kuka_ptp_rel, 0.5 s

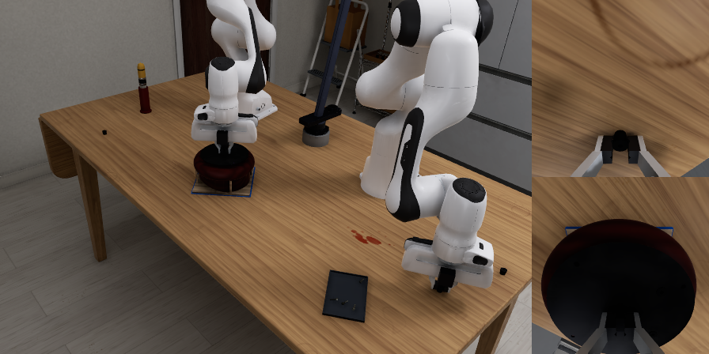R joints 27 17 17 134 -9 30 6, 427 3 112, 0 1 -100, -71 70 0, 7. L joints -45 26 -7 142 12 13 -33, 329 735 19, 0 1 -100, -50 87 0, 15. Camera 1236 1090 859, -57 -63 -53, -75 66 3

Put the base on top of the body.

R: PTP_REL {A1 -1.17, A2 1.59, A3 0.96, A4 -1.69, A5 2.51, A6 1.95, A7 -2.07}
R: GRIP(0.0)
L: GRIP(10.4)
